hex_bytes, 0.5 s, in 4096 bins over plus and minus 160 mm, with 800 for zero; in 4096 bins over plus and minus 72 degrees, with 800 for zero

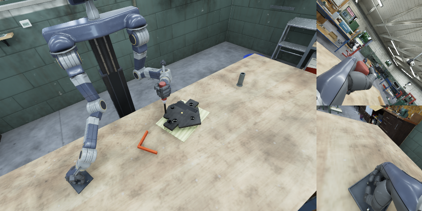R -547 828 310, -5 96 -29, -99 -2 13, 4, tips 18 33 106, 18 61 108, 6 43 74, -10 40 66, -21 39 59. L -79 478 604, -70 -9 -71, -71 12 69, 0, tips 36 -64 103, 19 -35 73, 5 -34 73, -9 -30 69, -20 -28 67. Base. Camera 829, -8 68 73, 99 12 0

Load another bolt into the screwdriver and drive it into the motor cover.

7F97FD837800800800F2A8008008008008008008008008008008008008008008008028037FC800800800FFF800800800800800800800800800800800800800800800800800800
